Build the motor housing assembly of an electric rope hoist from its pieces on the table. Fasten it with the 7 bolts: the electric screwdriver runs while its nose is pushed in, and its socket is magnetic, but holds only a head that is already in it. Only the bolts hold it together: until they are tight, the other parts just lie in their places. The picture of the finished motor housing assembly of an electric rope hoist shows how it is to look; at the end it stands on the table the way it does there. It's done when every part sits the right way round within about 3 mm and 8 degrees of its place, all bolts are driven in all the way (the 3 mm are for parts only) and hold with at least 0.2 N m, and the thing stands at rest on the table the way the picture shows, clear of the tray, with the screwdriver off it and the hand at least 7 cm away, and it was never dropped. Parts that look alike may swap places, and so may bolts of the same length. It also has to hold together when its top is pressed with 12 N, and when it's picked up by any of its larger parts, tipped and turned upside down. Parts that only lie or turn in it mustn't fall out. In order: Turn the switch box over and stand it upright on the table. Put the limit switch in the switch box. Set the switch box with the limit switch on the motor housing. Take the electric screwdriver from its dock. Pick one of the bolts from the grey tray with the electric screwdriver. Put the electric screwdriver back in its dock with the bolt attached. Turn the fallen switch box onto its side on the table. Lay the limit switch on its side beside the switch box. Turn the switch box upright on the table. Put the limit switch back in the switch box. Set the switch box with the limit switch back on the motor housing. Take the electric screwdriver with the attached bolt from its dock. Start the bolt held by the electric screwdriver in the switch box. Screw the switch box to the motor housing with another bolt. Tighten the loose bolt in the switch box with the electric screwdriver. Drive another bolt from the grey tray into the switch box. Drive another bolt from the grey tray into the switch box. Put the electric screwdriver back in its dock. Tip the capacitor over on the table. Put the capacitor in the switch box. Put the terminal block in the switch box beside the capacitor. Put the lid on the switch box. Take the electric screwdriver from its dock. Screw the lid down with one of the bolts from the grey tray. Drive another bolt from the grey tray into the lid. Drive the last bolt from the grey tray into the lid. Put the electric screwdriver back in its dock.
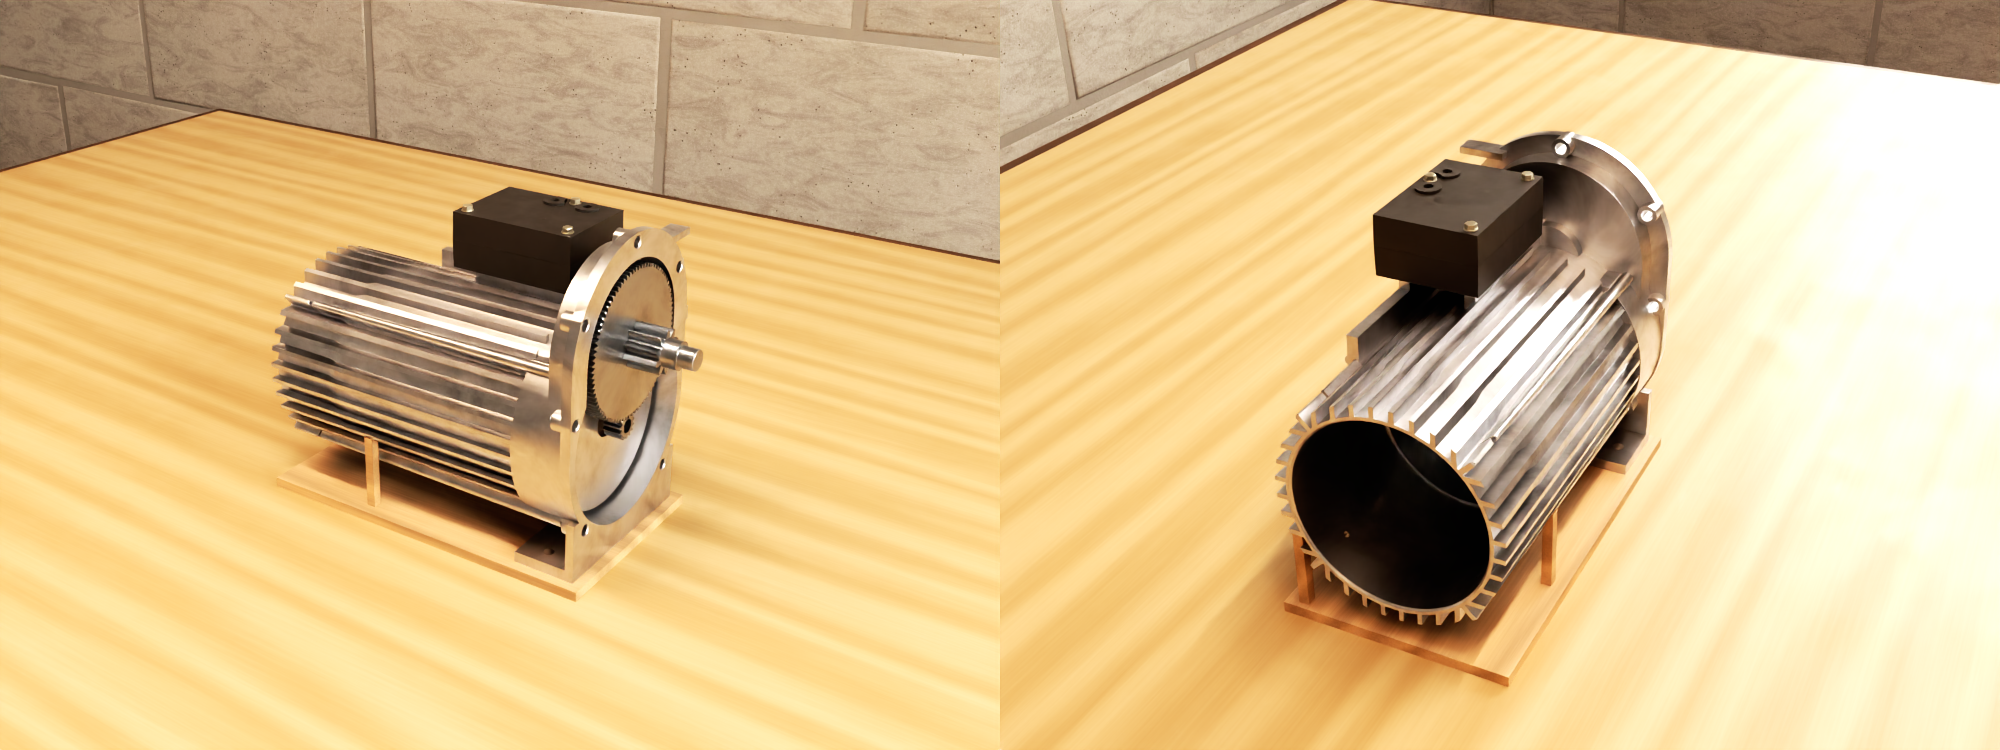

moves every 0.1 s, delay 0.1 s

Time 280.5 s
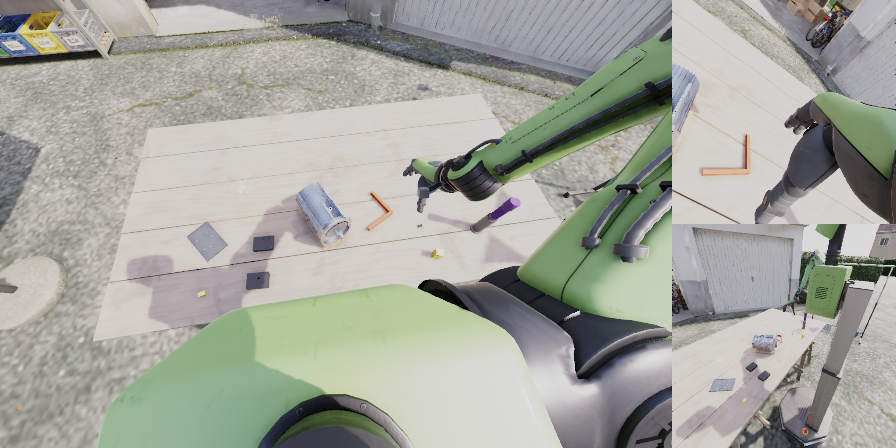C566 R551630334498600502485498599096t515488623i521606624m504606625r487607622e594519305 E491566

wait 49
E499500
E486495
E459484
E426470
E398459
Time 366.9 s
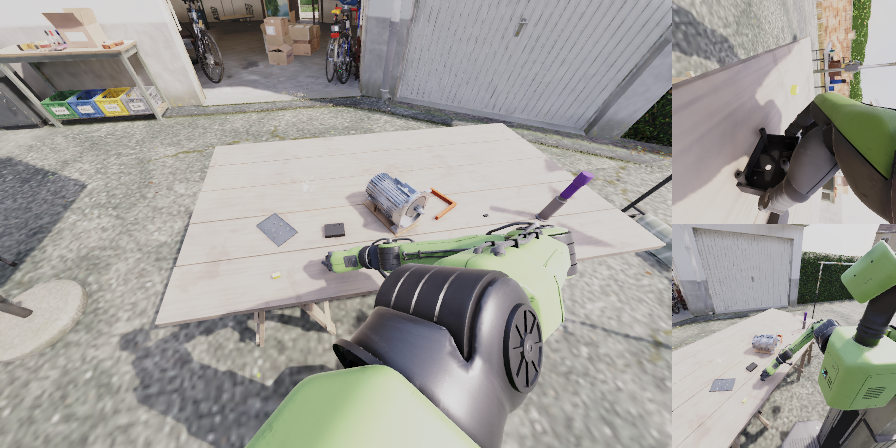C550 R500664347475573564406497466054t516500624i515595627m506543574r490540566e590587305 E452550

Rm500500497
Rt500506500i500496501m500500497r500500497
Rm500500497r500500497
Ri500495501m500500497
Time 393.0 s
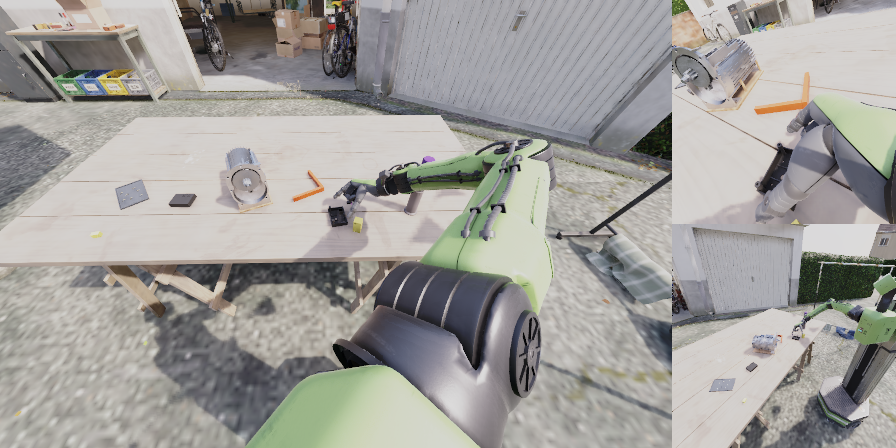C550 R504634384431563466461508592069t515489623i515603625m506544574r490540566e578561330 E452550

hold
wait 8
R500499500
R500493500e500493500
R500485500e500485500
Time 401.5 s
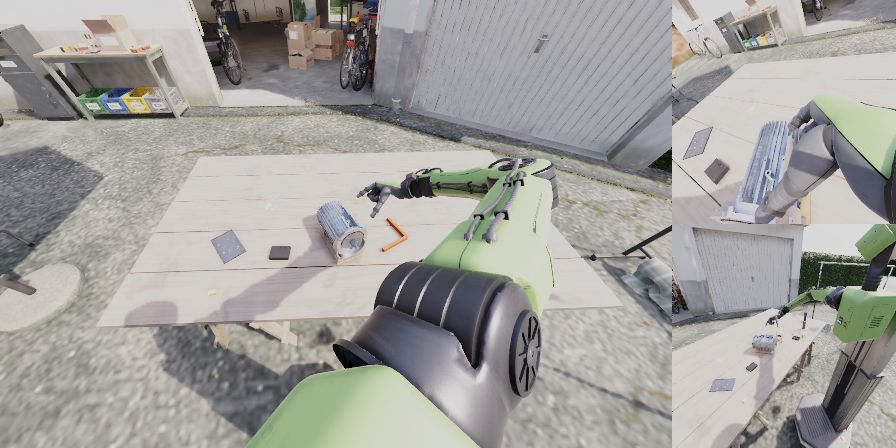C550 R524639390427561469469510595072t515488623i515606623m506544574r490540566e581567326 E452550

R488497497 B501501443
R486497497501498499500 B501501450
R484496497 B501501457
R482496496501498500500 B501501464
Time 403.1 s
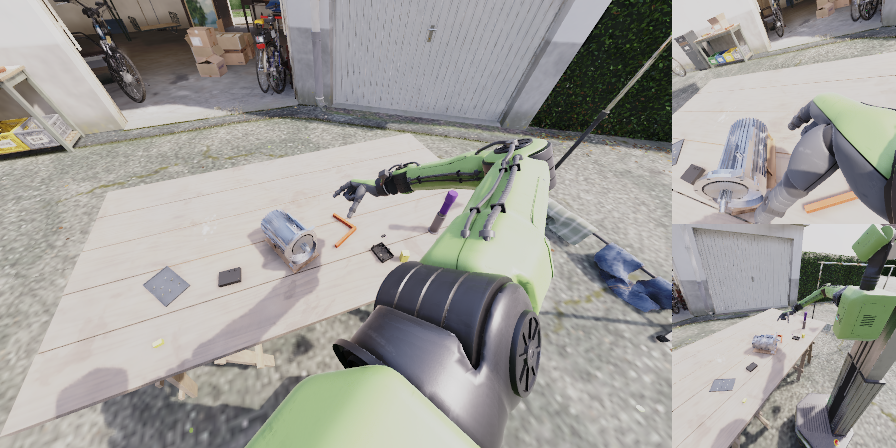C550 R503634384431563465462509592072t515488623i515606623m506544574r490540566e578560330 E452550

hold
B500500500
hold
R504501502501500499500t500507501i500486502
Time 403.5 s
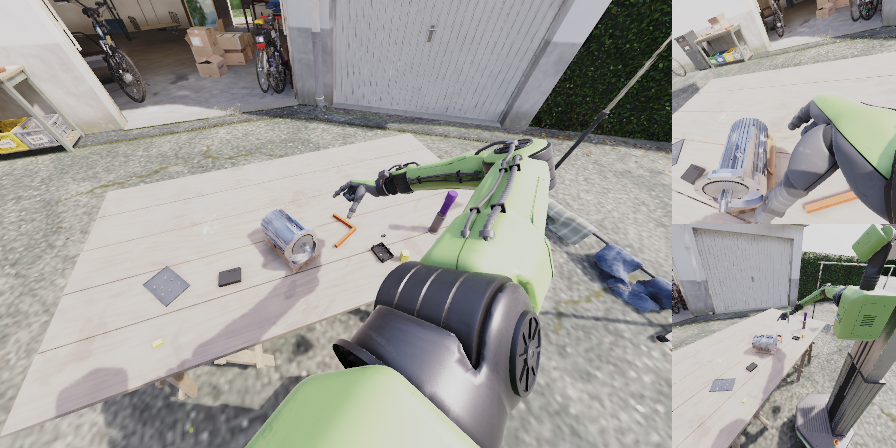C550 R503634384431563465462509592072t515488623i515606623m506544574r490540566e578561330 E452550

R512504506502500498500t500511501i500481497
R521507510504500496500t500513501i500485495
R531509514505500495500t500511496i501487483
R537510515506500494500t500511490i501489486
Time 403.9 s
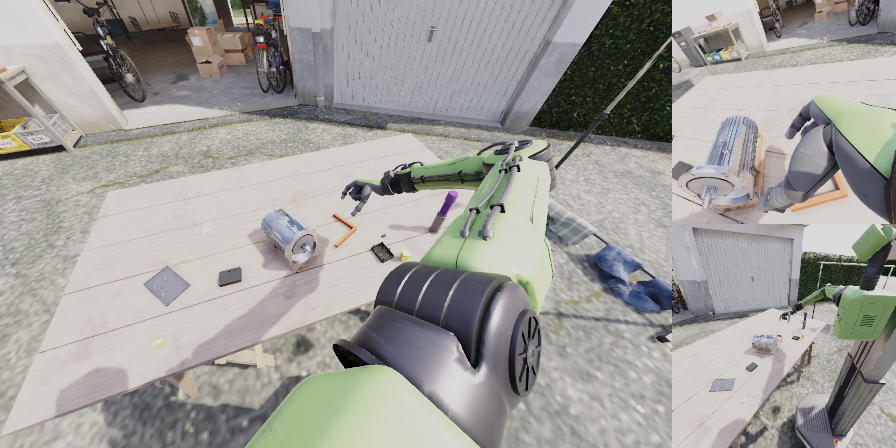C550 R510636387433567468462506592049t515501624i515585620m506544574r490540566e578561330 E452550

R539511513507499493500t501512483i501490491
R540510511507499493500t501510486i501490498
R540508511506499492500t501512492i501490500
R541507510506499492500t501511498i501495500
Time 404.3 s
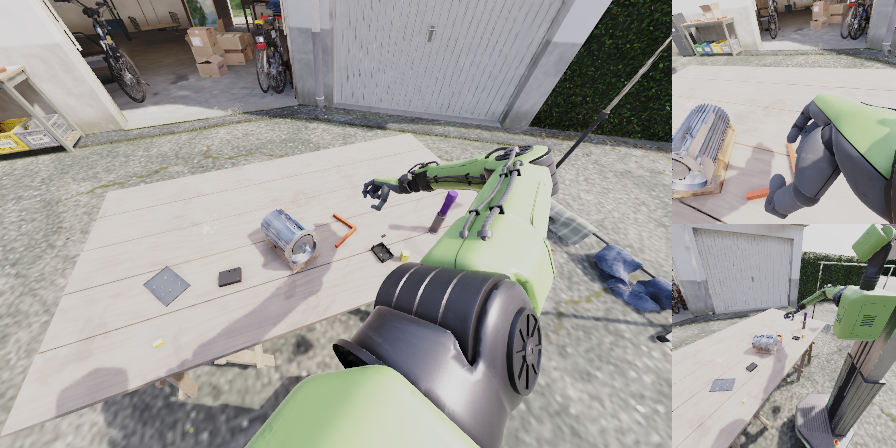C550 R528641393441577475462501592026t516516608i517570608m506544574r490540566e579563329 E452550

R541506510507499492500t501509500i500499500
R541505508506499492500t500501499i501496498m500500499r500500499
R542504506505499492500t500506497i502489495m500500497r500500497
R542503504506499492500t501514494i503482492m500500497
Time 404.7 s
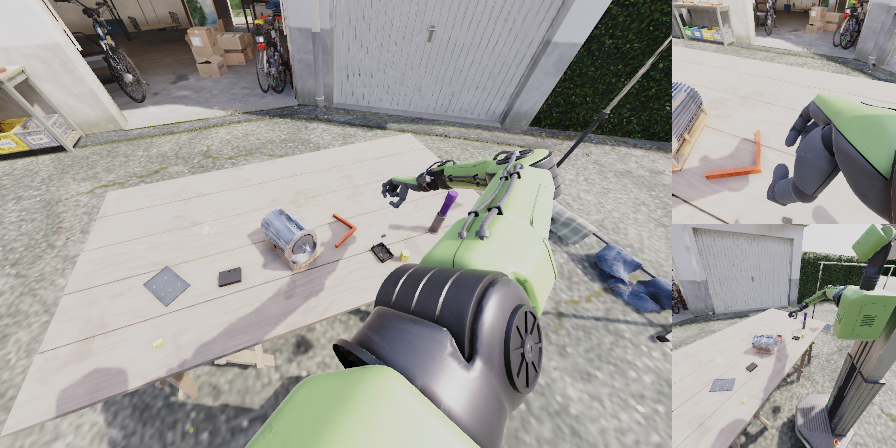C550 R547644398451585482460497592014t517525606i518565606m506544573r490540565e580564328 E452550

R542502503506498491500t501516494m500500497r500500497
R539501501505498492500t500497503i498509505m500500502r500500503
R531500500503499494500t499491504m500500502
R520499500502500495500t500492504i498512505m500500502r500500503
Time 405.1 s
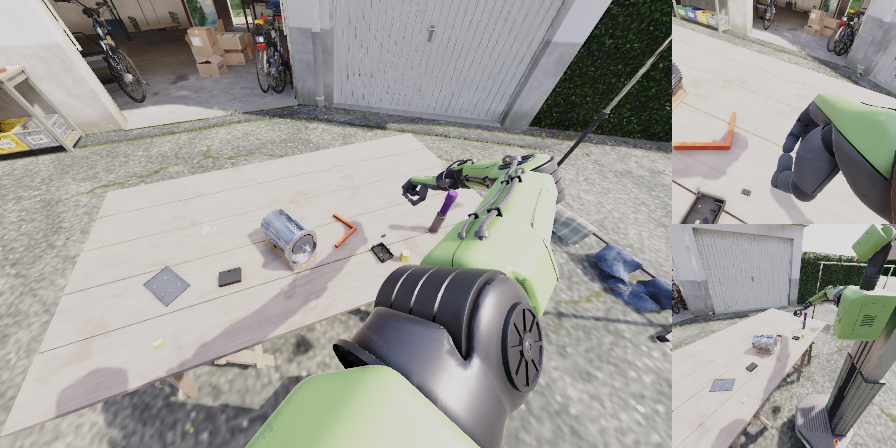C550 R565645399462592488457494590002t518534604i519558605m507544572r490540565e582565326 E452550

Rt500497501m500500502
R501499500
R500500500500500500500
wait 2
R499504500
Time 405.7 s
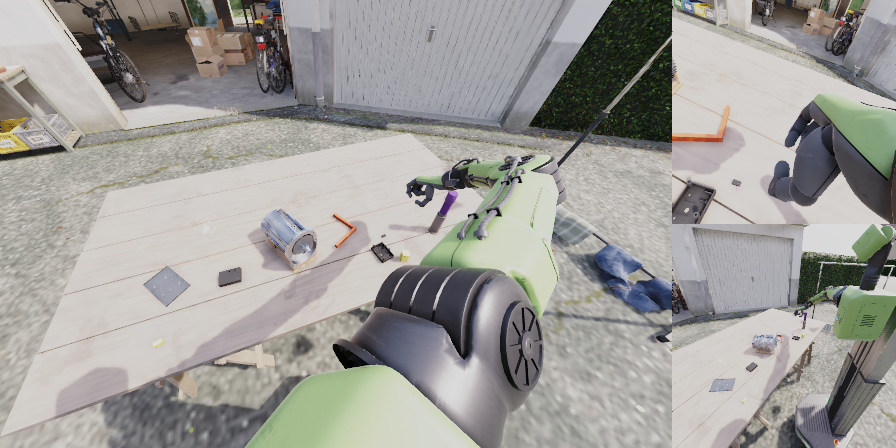C550 R569645399465593489457494590011t518529606i518565608m507544574r490540566e582565326 E452550

R499511500e500512500
R500519500e500520500
R500525500e500525500
R500528500e500528500
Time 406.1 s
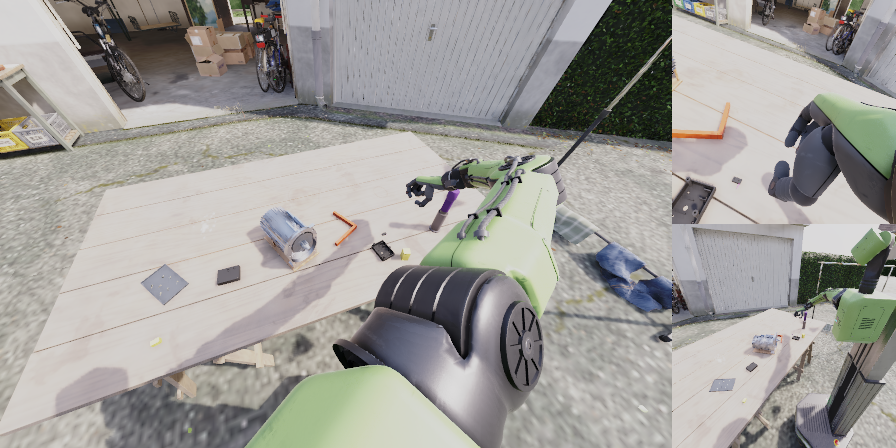C550 R569645399465593489457494590011t518529606i518565608m507544574r490540566e582566326 E452550

R500527501e499529501
R500523501e499526502
R500517501e498521502
R500508501
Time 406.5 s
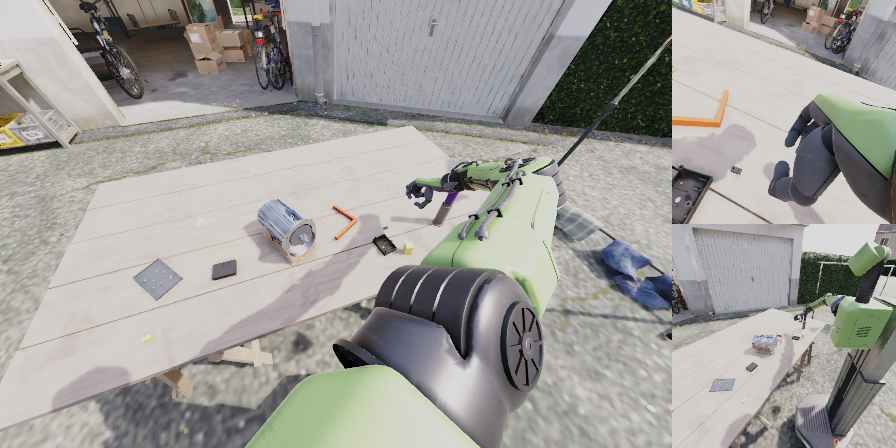C550 R569647399465593490458494590011t518529606i518565608m507544574r490540566e582566325 E452550

R500502501
hold
hold
hold
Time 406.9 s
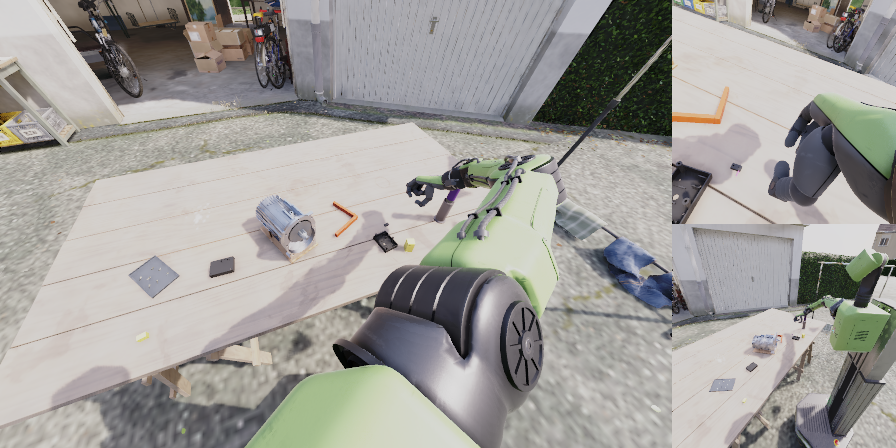C550 R569645399465593489457494590011t518529606i518565608m507544574r490540566e582565326 E452550

hold
R500501499
R500507499e500507500
R500515500e500515500
R500522501e500523500
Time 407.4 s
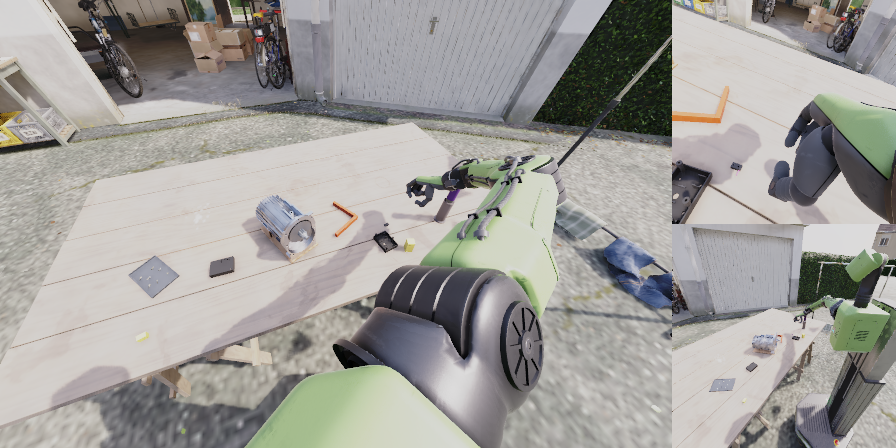C550 R569645399465593489457494590011t518529606i518565608m507544574r490540566e582566326 E452550

R500526501e500526500
R500527500e500528500
R500526500e499528501
R500521501e499525502
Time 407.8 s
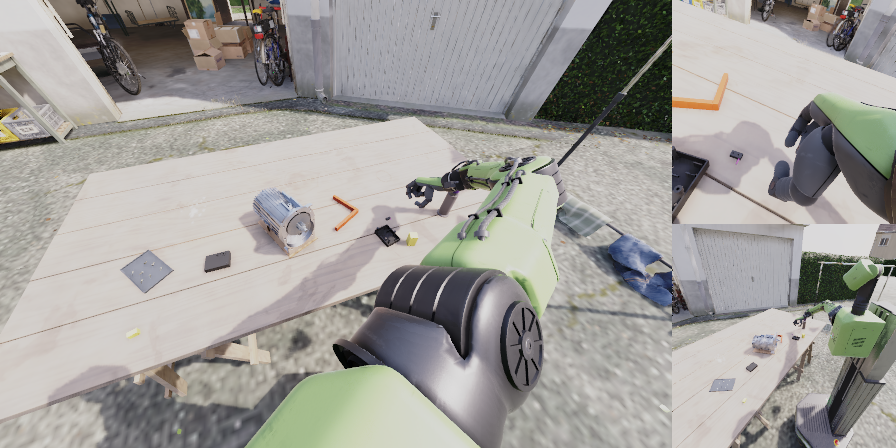C550 R569647399465593490458494590011t518529606i518565608m507544574r490540566e582566325 E452550

R500514502e498518502
hold
hold
hold
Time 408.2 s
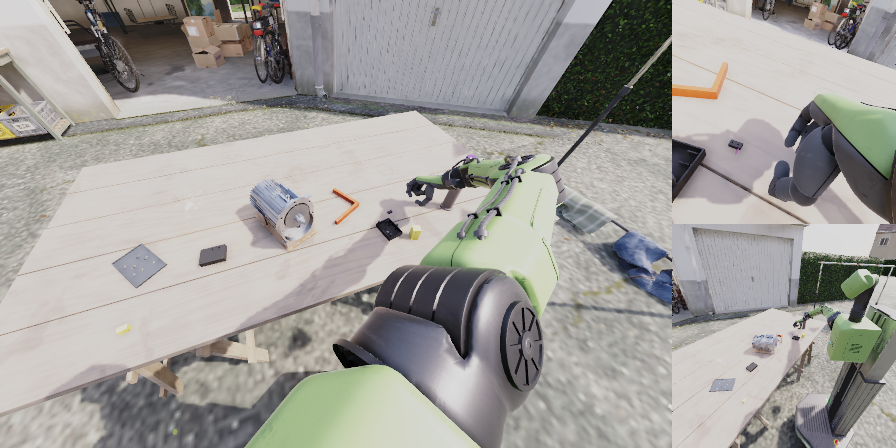C550 R569645399464593489457494590011t518529606i518565608m507544574r490540566e582565326 E452550

R499501498
hold
hold
hold
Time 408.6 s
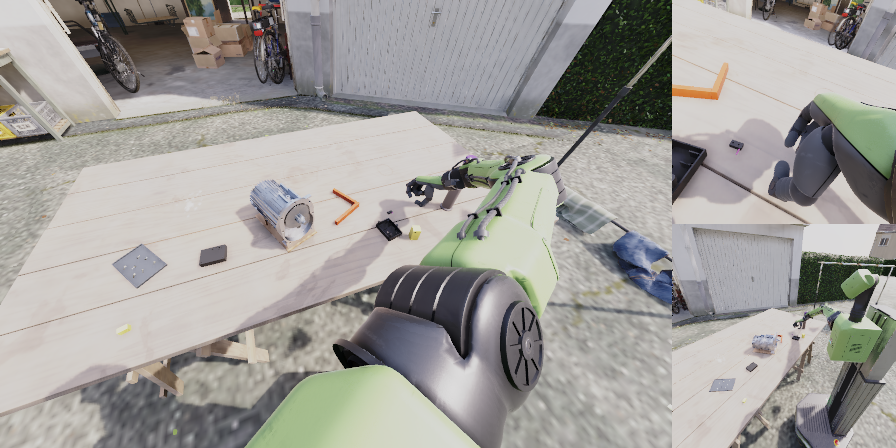C550 R569645399465593489457494590011t518529606i518565608m507544574r490540566e582565326 E452550

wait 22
R500500500
R500505500
R500511500e500511500
R500513500
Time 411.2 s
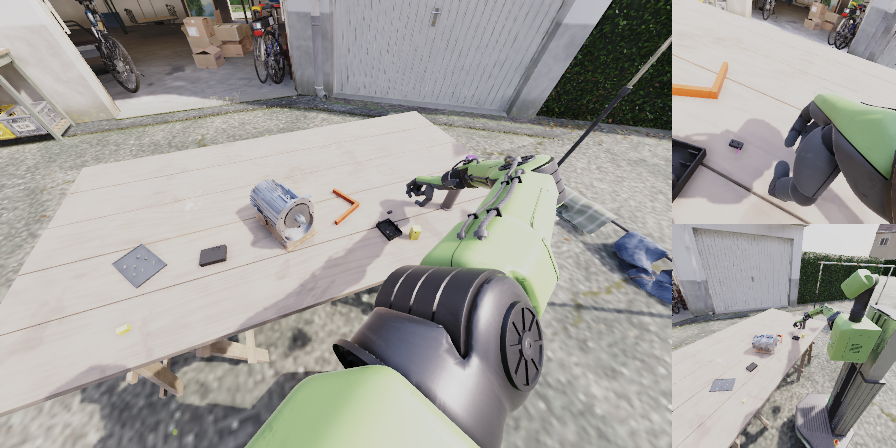C550 R569645399465593489457494590011t518529606i518565608m507544574r490540566e582565326 E452550

R500508500
hold
hold
hold
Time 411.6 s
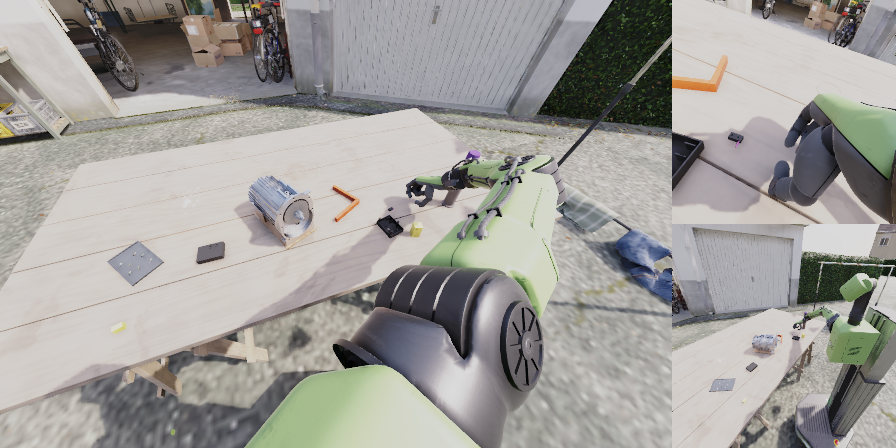C550 R569646399465593489457494590011t518529606i518565608m507544574r490540566e582566326 E452550

hold
hold
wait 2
R495500500500498500500
R483501499500495500500
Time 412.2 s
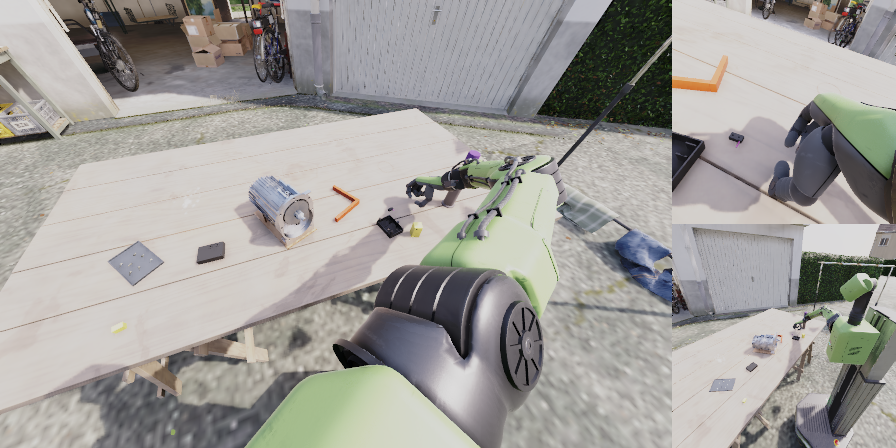C550 R569646399465593489457494590011t518529606i518565608m507544574r490540566e582566326 E452550

R475501497499493501500
R475501497498495501500
R478500498498497501500
R481500498
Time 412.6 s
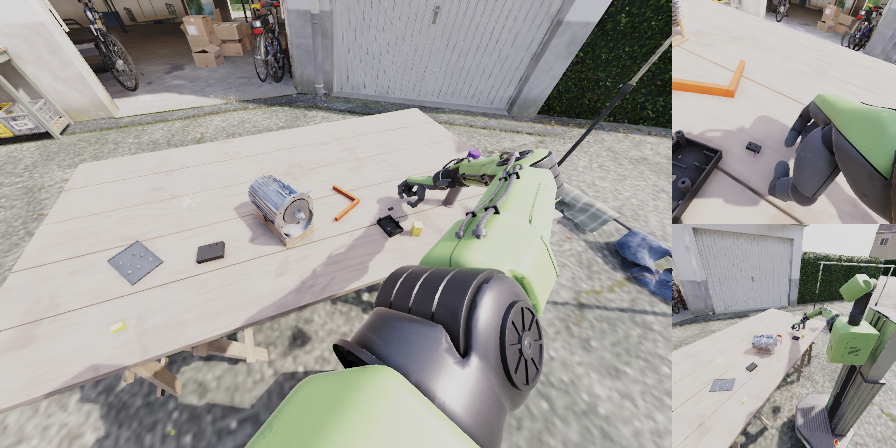C550 R560645398465592485450495587011t517529606i518565608m507544574r490540566e581563327 E452550

R484501497499499501500
R487501498
R491502499
R494502499
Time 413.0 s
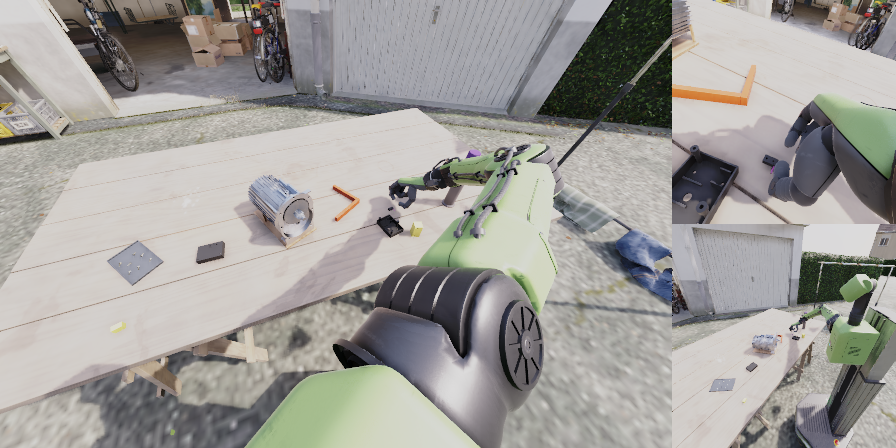C550 R553646397464592483449496586011t517529606i518565608m507544574r490540566e580562329 E452550

R496502499
hold
hold
hold
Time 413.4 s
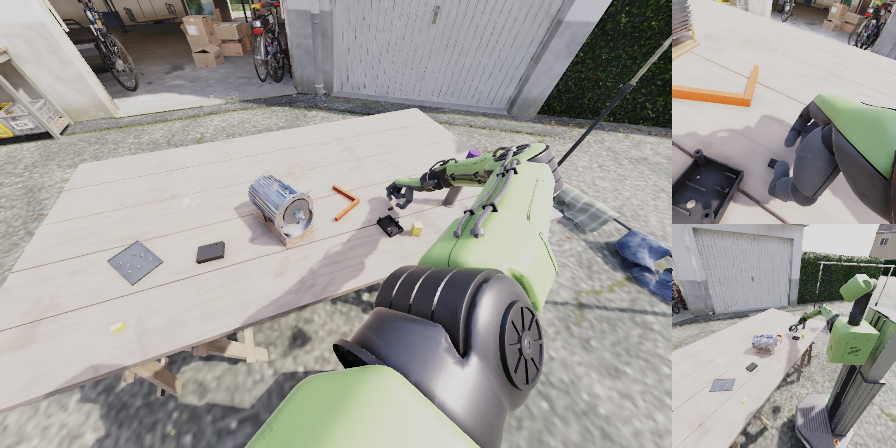C550 R551647397464592483449496586011t517529606i518565608m507544574r490540566e580562329 E452550

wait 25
R498504499501501499500
R496508498501502499500
R496510497502503499500
R496510498502503499500
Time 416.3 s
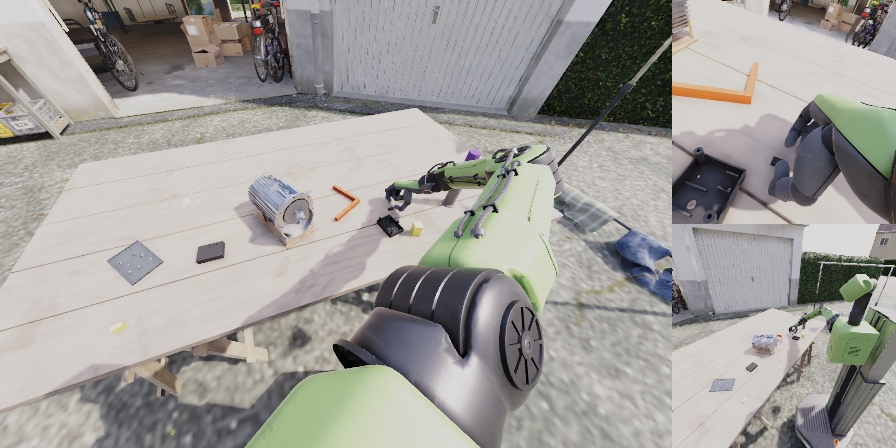C550 R550649396465592485451495587011t517529606i518565608m507544574r490540566e580563328 E452550

R497508498502502499500
R497507498502501499500
R498504499501501499500
hold
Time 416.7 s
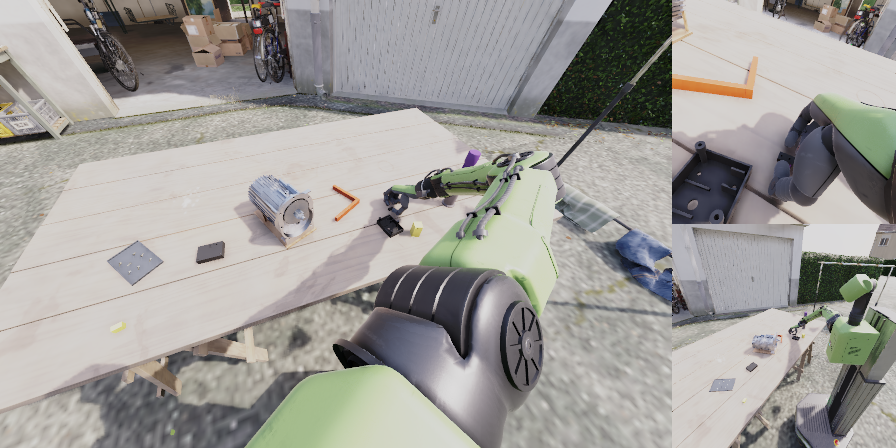C550 R548653395466593489453493588011t517529606i518565608m507544574r490540566e581564327 E452550

hold
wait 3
R500501500501500499500
R500503499502501499500
R500504499
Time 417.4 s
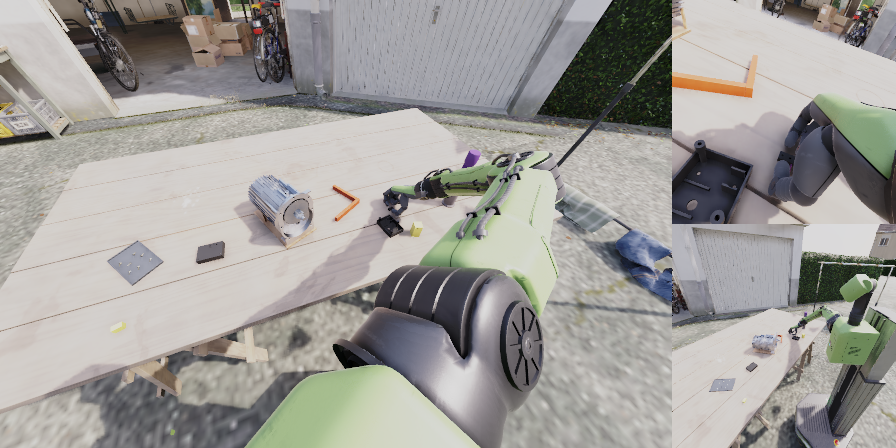C550 R549654396467594489453493588011t517529606i518565608m507544574r490540566e581564327 E452550

hold
hold
R500501500
hold
Rt499499501
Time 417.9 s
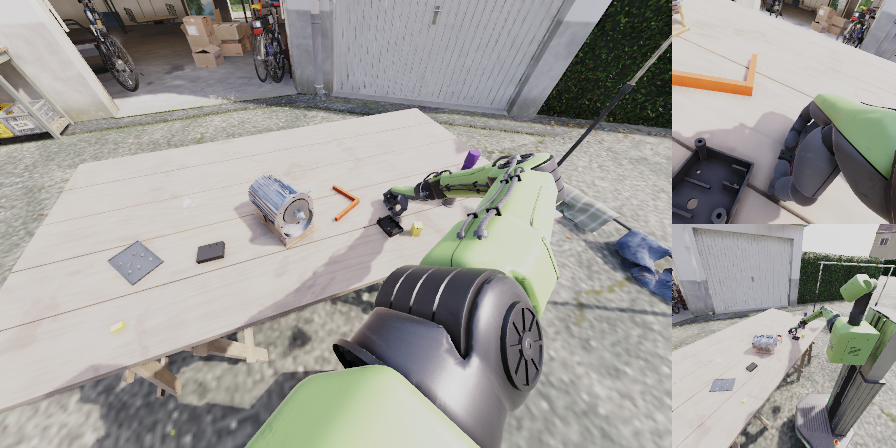C550 R549654396467594490454493589011t518529606i518565608m507544574r490540566e582565327 E452550

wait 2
R500500500
R500499500t499499501
R501498500499500500500
Rt499500501
Rt500501500
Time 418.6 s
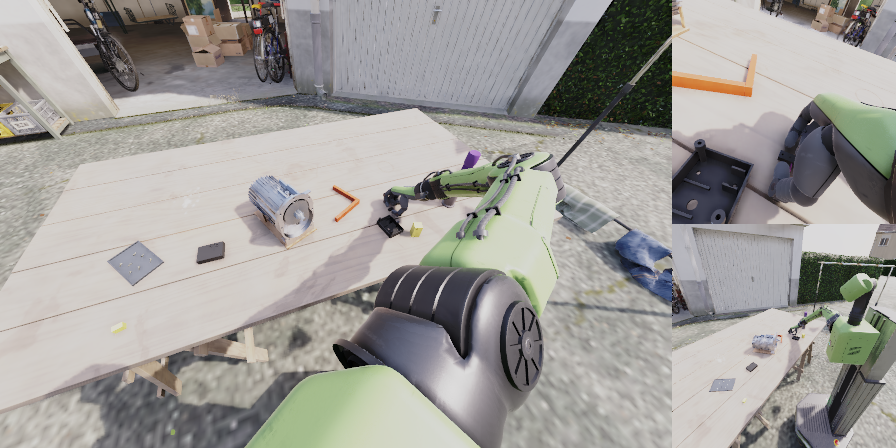C550 R549654395467594490454494589012t517528607i518565608m507544574r490540566e581565326 E452550

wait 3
R499500500
R498500500
hold
hold
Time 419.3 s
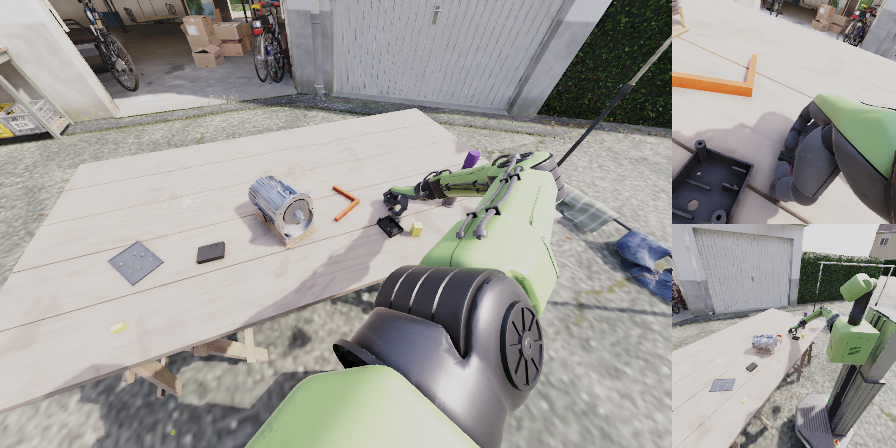C550 R548654396467594490454493589011t517529607i518565608m507544574r490540566e581564327 E452550

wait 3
Rt501505500i501495500
hold
Ri500495500
Ri500495500
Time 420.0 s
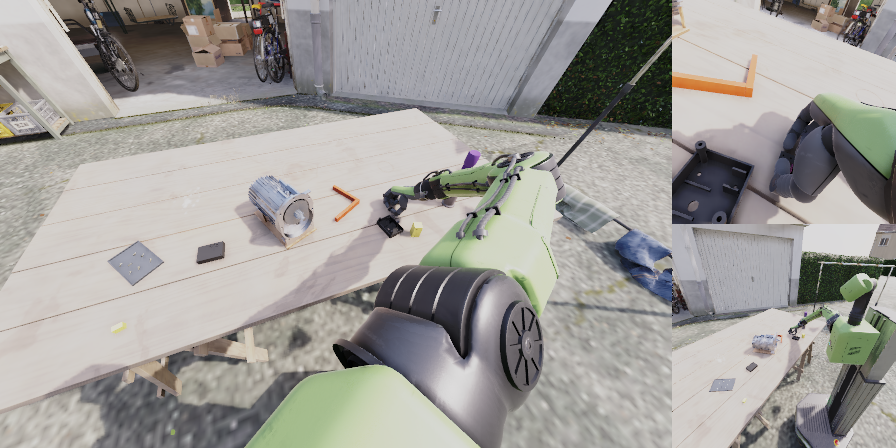C550 R548654396467594490454493589005t518533607i518561608m507544574r490540566e581564327 E452550

Rt500501499i500495500
Rt500502500
Rt500503500
Rt500503500
